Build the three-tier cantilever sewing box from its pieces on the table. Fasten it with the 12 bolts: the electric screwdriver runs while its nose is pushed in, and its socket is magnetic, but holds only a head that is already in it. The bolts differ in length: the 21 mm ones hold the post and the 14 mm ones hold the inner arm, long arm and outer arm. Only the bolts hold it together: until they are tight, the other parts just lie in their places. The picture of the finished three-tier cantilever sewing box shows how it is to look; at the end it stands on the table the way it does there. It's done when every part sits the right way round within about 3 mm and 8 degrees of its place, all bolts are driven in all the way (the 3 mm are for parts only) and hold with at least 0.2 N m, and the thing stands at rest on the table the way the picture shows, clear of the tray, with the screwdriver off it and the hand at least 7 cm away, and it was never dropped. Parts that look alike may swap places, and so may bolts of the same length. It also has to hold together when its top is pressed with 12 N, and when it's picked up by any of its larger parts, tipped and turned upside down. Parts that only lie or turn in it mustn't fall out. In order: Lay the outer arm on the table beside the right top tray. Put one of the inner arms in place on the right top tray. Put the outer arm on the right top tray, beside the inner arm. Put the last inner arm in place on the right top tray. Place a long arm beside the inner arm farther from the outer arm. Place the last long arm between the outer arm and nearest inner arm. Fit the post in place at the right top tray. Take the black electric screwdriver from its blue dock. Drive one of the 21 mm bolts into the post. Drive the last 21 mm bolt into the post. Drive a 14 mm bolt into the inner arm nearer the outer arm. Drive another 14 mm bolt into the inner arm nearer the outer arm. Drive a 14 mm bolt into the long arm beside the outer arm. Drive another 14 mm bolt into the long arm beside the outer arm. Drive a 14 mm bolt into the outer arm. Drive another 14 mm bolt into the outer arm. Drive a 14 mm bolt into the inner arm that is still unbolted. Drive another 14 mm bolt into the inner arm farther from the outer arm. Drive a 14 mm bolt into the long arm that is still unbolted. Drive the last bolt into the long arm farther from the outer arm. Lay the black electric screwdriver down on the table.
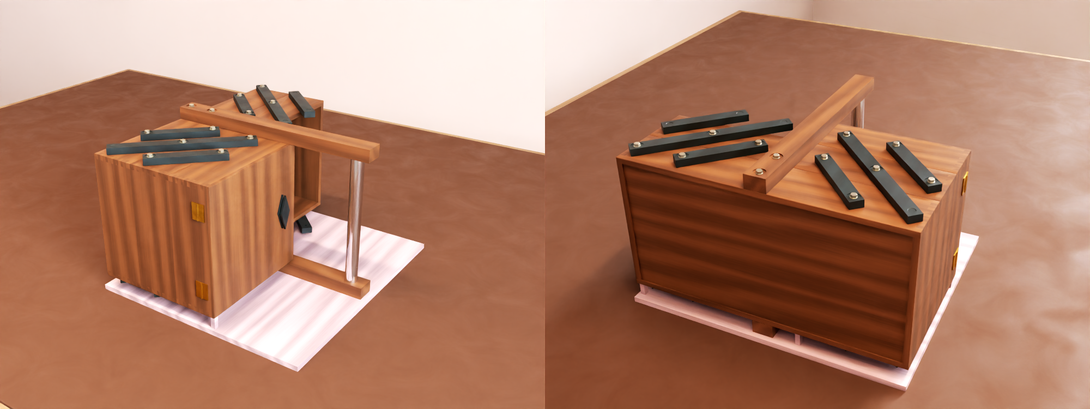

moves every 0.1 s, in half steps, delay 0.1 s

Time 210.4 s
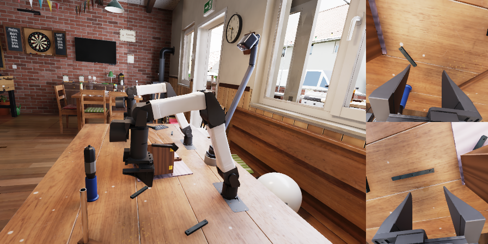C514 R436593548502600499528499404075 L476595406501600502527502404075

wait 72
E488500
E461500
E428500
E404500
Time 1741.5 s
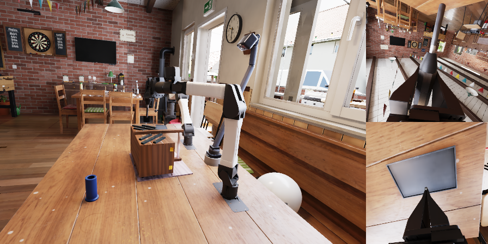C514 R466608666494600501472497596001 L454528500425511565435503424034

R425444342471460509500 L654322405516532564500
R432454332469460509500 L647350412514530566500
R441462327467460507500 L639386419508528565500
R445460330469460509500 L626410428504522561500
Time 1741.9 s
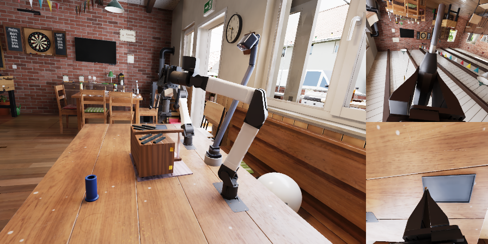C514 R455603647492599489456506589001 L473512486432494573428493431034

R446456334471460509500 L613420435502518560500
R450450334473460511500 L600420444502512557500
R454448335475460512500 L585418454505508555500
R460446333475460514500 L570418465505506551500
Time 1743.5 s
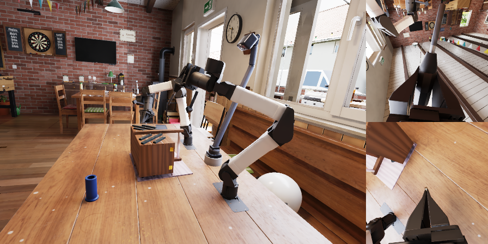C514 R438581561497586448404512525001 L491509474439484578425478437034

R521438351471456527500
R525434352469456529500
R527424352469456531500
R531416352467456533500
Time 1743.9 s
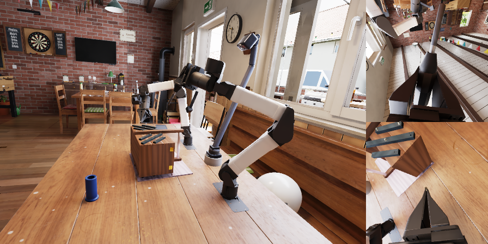C514 R441575540502579439400505503001 L491509474439484578425478437034

R537414355465458531500
R542412358463458528500
R548408360461458528500
R554412363461458526500
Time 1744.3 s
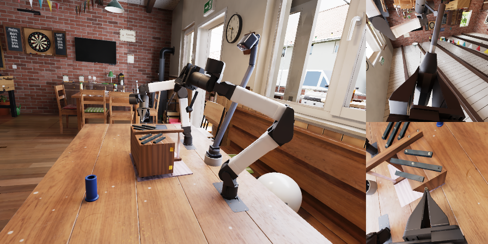C514 R447568520510571431402497482001 L491509474439484578425478437034

R558422365460456522500
R561428367460456518500
R567426374458456518500
R573422377458456516500
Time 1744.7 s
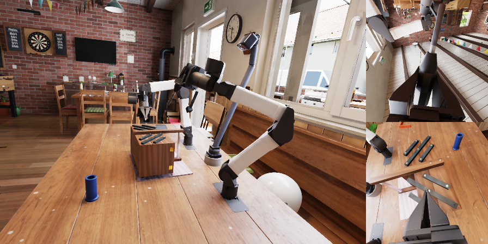C514 R457560502521562424408486462001 L491509474439484578425478437034

R580422381456454514500
R588422388459454512500
R593422395459456508500
R590424406463460506500
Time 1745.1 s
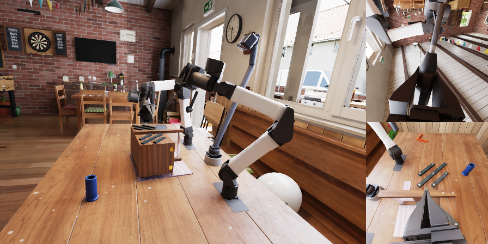C514 R471551487535551422420472446001 L491509474439484578425478437034

R582424420470466503500
R568424440478474504500
R552426465487486505500
R538436486493494505500
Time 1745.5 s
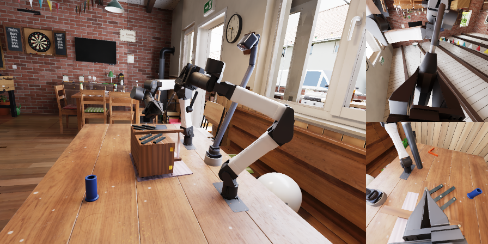C514 R482542477545544423431463438001 L491509474439484578425478437034

R526448497
R520460502500500502500
hold
R516470506
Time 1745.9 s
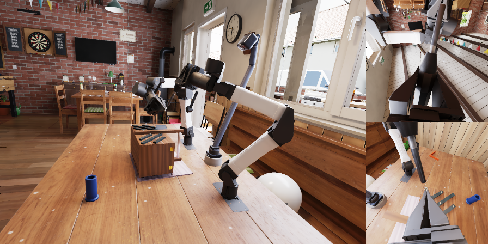C514 R484539476546544423431462438001 L491509474439484578425478437034

hold
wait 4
R510478503498502504500
hold
hold
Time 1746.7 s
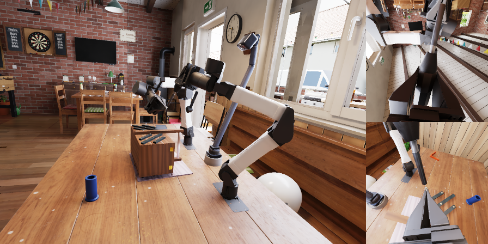C514 R485538476546544423431463438001 L491509474439484578425478437034

hold
R510480505
hold
hold
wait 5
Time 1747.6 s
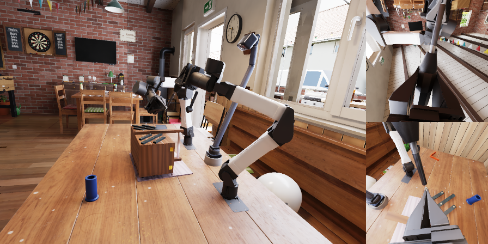C514 R485538476546544423431463438001 L491509474439484578425478437034

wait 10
R508482503498500502500 L515438491507498529500
R508484503496498496500 L507440495508498525500
R508484503495498491500 L500442498508498523500
R508482503 L498446498508498521500
R510478503 L496450498508498519500
R512474503493496491500 L494456495506498517500
R514470503491496491500 L496460496506496517500
R516466504491494493500 L499464494507496515500
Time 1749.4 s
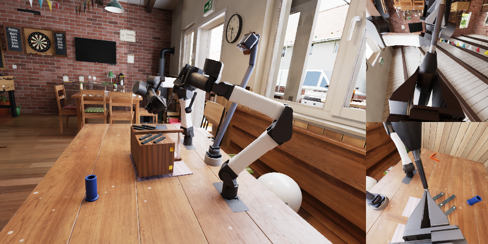C514 R485537476547542423431464438001 L489511475439486578425479437034

R518464506489494493500 L497468494505496513500
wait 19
R516468504493496493500
R514474499495498493500 L499468494
R520468500493496493500 L498472496505496513500
R526460503487492493500 L496474496503496510500
R524458504486492495500 L494478495
R514462503490496495500 L493482493503496508500
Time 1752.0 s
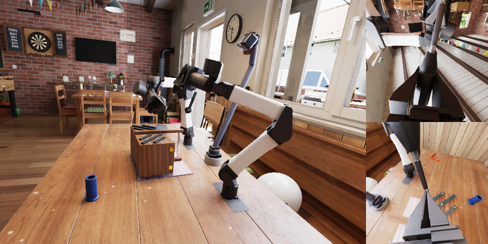C514 R485537476547542423430465438001 L489511475439486578425479437034

R512462503490498495500 L493486493501494506500
R512460505 L491488493
R515456508486494497500 L490490495
R519450510478490498500
R521448512476488500500
hold
R517452512480490500500
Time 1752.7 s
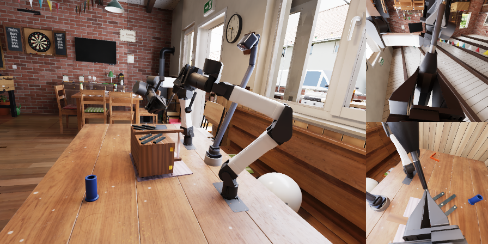C514 R485537476547542422429465438001 L489511475439486578425479437034

R513460509486494501500
R509462507488496499500
hold
R513456509484494498500
R519450514478490500500
R519448514476488502500
hold
R517454512480492502500
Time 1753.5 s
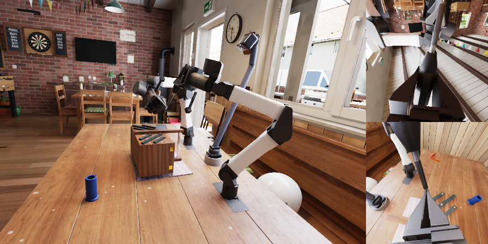C514 R485536477547541422430464439001 L489511475439486578425479437034

R509462509488496501500
R511464507490498499500
R516464504490496497500
R522460504488494497500
R529452507482490496500
R529450509480488496500
R529450509
R527456507484490496500
R522462502490494495500
R518464504490496497500
R514464505490496501500
R511464507
R511464507488496503500
hold
hold
hold
hold
hold
hold
hold
hold
hold
hold
hold
hold
hold
hold
hold
hold
hold
R514466505 L493486493
R510476503492498501500 L499470492505496513500
R506488501498500504500 L507450491506496521500
R502498500502502504500 L509438489508496523500
R496506500503504506500 L509432487507496527500
R494508499505504507500 L509432487
R494510499 L509432487507496527500
hold
R494508497
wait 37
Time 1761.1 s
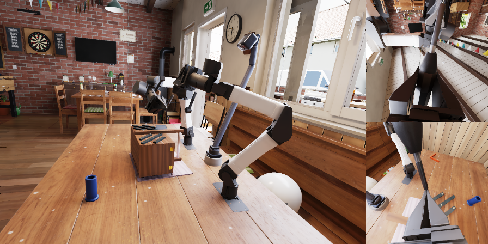C514 R485537477547542422431463438001 L489511475439486578425479437034

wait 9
R496506500503504506514
R496506500503504506513
hold
hold
hold
hold
hold
R497494506498500502500
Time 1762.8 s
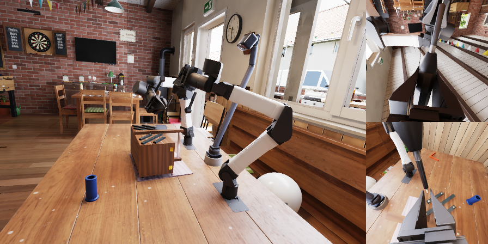C514 R485537476546544423431463438014 L489511474438486577425479437034

R496482516492494497500
R485476527490494495500
R466474537490498495500
R430498539496508498500
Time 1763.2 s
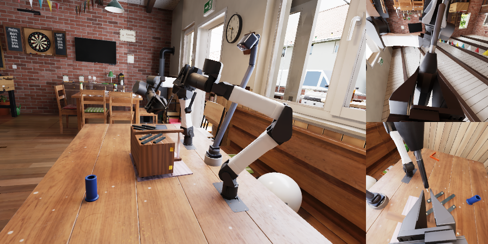C514 R484536478546543422431462438014 L489511474438486577425479437034

R396540536502518500500
R374570534506528499500 L499432494510494521500
R362584532506532499500 L480436502511492511500
R358588532504536500500 L452440517512488501500
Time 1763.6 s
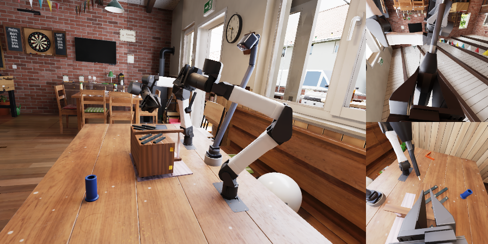C514 R471539484539542418425463445014 L489511475438486577425479437034

R358590534502536504500 L422446534513484491500
R358586536499536506500 L401452546512482485500
R359580540499538510500 L390458555510482483500
R361578546499538510500 L381464560510478483500
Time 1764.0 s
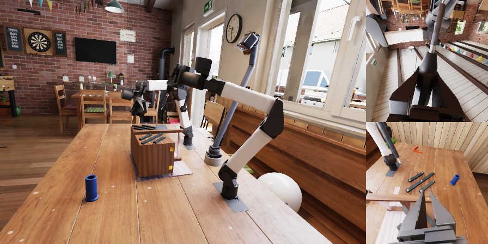C514 R453549489525542413417463458014 L478512481435494575425488434034

R362580555499538512500 L379466564510476485500
R365586563499538510500 L383470569509474489500
R368594569499538508500 L385474569509474493500
R378600572500536504500 L387476565510472497500
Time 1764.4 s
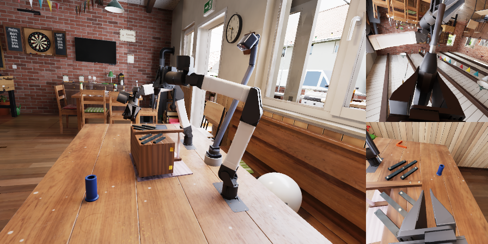C514 R435557498508542409413458473014 L460518492429507570430498429034

R392604572500534502500 L385474563512472501500
R409602567500530500500 L383466565515470508500
R428598559500526498500 L382452571522472516500
R445586549500522496500 L395446570524474522500
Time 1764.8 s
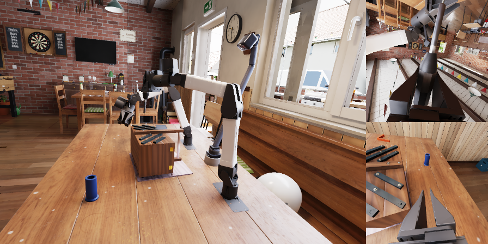C514 R422569508494541409410458487014 L444525502423516562437502422034

R458572538500518496500 L411446561525480527500
R469558529500514498500 L441434542
R478548522502512498500 L476416520527490533500
R482540516 L496396504
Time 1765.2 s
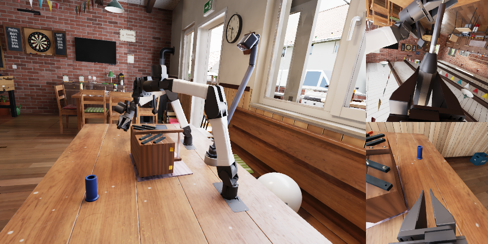C514 R417577513488540409409458493014 L433535511419519556444503417034

L502388498
L506396499
L511394495523498530500
R491528507
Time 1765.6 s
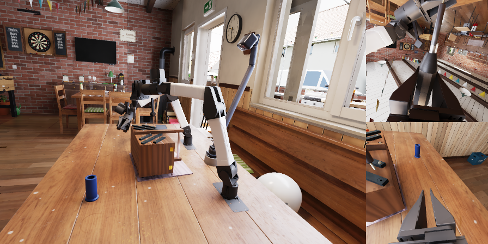C514 R416578514486540409410457495014 L432538511418518554445503416034

L513368495
hold
hold
hold
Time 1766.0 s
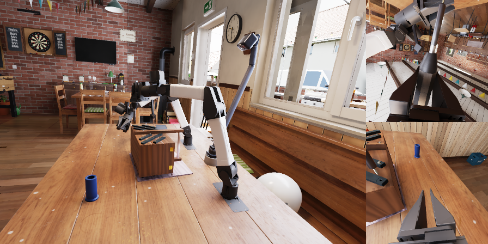C514 R416578514486540409410457495014 L431539511418518555445503416034

hold
hold
hold
hold
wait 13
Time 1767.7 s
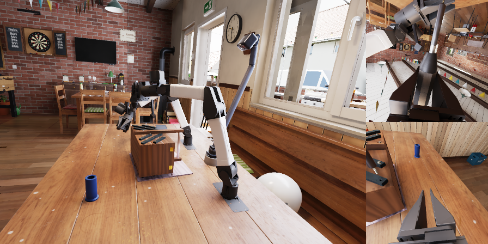C514 R416578514486540409410457495014 L431539511418517555445503416034

hold
hold
hold
hold
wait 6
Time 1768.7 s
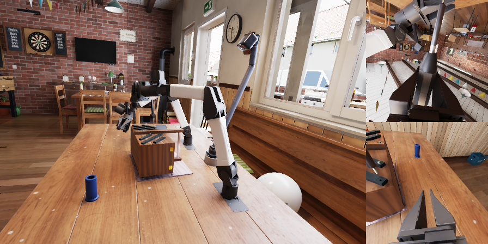C514 R416578514486540409410457495014 L431539511418517555445503416034

hold
hold
hold
hold
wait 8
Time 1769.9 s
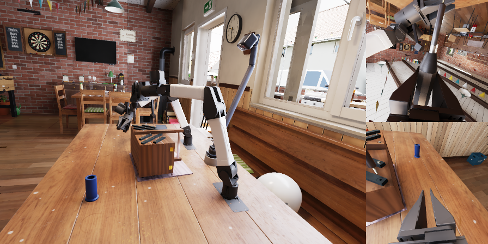C514 R416578514486540409410457495014 L431539511418517555445503416034

hold
hold
hold
hold
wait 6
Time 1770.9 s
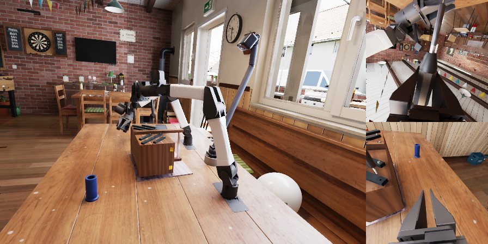C514 R416578514486540409410457495014 L431539511418517555445503417034

L510376497523498530500
L502402502522500524500
L491424509520500520500
L489430509520500518500
L489432509
L489432509518500518500
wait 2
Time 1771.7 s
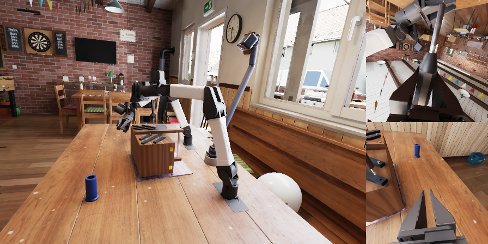C514 R416578514486540409410457495014 L431539511418518555445505416034

hold
hold
hold
hold
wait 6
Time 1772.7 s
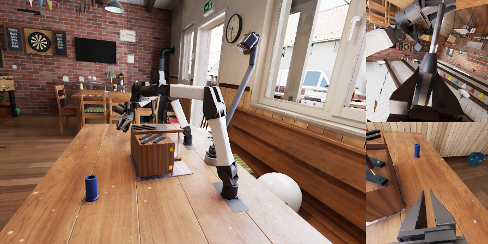C514 R416578514486540409410457495014 L431539511418518555445505416034

hold
hold
hold
hold
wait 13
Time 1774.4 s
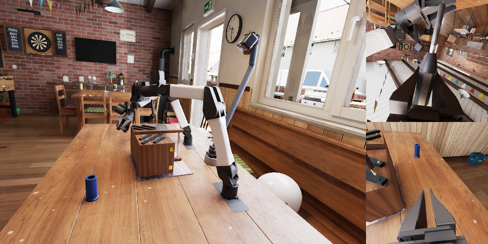C514 R416578515486540409410457495014 L431539511418518555445505416034

hold
hold
hold
hold
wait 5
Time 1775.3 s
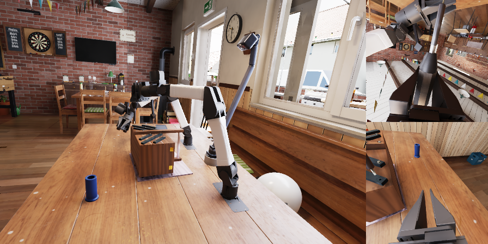C514 R416578515486540409410457495014 L431539511418518555445505416034

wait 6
L489430509
L487434507514500521500
L485434509512500523500
L485430509514500525500
L483426510
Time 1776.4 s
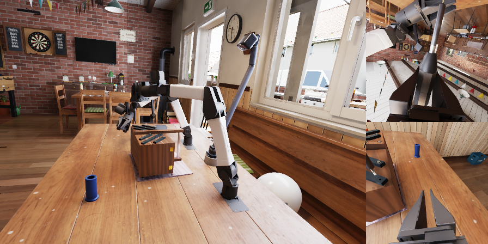C514 R416578515486540409410457495014 L431539511418518554445505416034

L481426510
L481426510
L483426508
L483428508
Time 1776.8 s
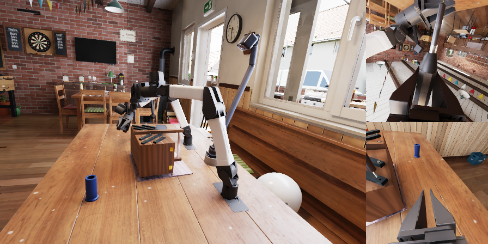C514 R416578515486540409410457495014 L431541512418519554446505416034

L485436509512500523500
L483448508510502521500
L483456508508502519500
L483460508508500517500
L485458511511500515500
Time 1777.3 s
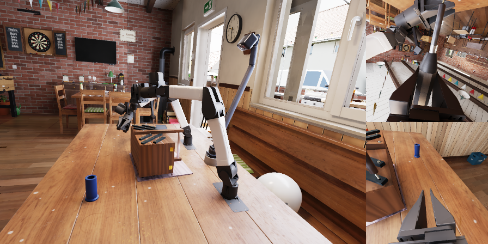C514 R416578515486540409410457495014 L430542512418520554445504416034

L487456511515500514500
L487454511
hold
L485454509510500517500
L485454509508500519500
hold
hold
L485454509512500517500
L485456511515500516500
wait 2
L483456510510500517500
L483454508508500519500
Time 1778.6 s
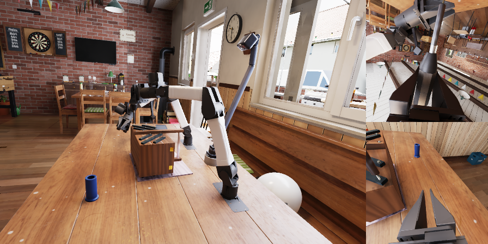C514 R416579515486540410410457495014 L430542512418519554445505416034

L483452508
hold
L487442509514500520500
L487438509516500518500
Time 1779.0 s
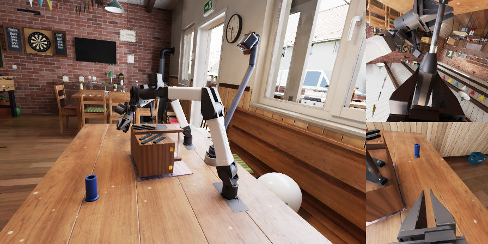C514 R416579515486540410410457495014 L430544512419521554445504416034

hold
hold
L487438509514500521500
L487440509512500521500
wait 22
